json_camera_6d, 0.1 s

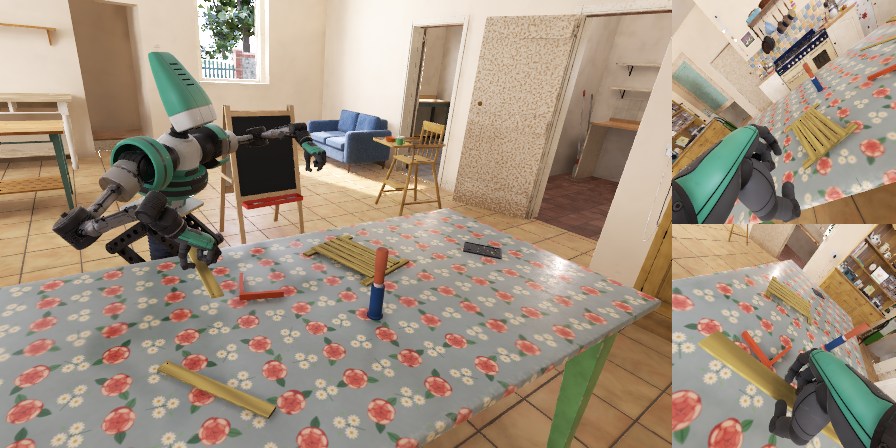R -366 120 1029, -6 92 38, 84 -15 52, 15, tips 17 26 106, 17 67 108, 7 45 63, -10 43 56, -22 41 51. L -89 -217 1600, 11 98 18, -64 -7 77, 25, tips 16 -19 106, 17 -74 107, 6 -43 74, -10 -40 66, -21 -39 60. Base. Camera 1424, 6 -92 -38
{"right": {"position": [-0.366, 0.120, 1.029], "rotation": [-0.543, -0.348, 0.765, 0.838, -0.155, 0.524], "gripper": 0.015, "thumb": [0.017, 0.026, 0.106], "index": [0.017, 0.067, 0.108], "middle": [0.007, 0.045, 0.063], "ring": [-0.010, 0.043, 0.056], "little": [-0.022, 0.041, 0.051]}, "left": {"position": [-0.089, -0.217, 1.600], "rotation": [-0.761, 0.201, -0.617, -0.640, -0.071, 0.765], "gripper": 0.025, "thumb": [0.016, -0.019, 0.106], "index": [0.017, -0.074, 0.107], "middle": [0.006, -0.043, 0.074], "ring": [-0.010, -0.040, 0.066], "little": [-0.021, -0.039, 0.060]}, "base": [0.000, 0.000, 0.000]}

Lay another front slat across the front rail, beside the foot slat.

{"right": {"position": [-0.343, 0.087, 1.060], "rotation": [-0.571, -0.348, 0.744, 0.818, -0.173, 0.548], "gripper": 0.000, "thumb": [0.018, 0.030, 0.105], "index": [0.018, 0.060, 0.105], "middle": [0.007, 0.044, 0.063], "ring": [-0.010, 0.044, 0.056], "little": [-0.021, 0.041, 0.051]}, "left": {"position": [-0.089, -0.217, 1.600], "rotation": [-0.761, 0.200, -0.618, -0.640, -0.070, 0.765], "gripper": 0.025, "thumb": [0.016, -0.019, 0.106], "index": [0.017, -0.074, 0.107], "middle": [0.006, -0.043, 0.074], "ring": [-0.010, -0.040, 0.066], "little": [-0.021, -0.039, 0.059]}, "base": [0.000, 0.000, 0.000]}
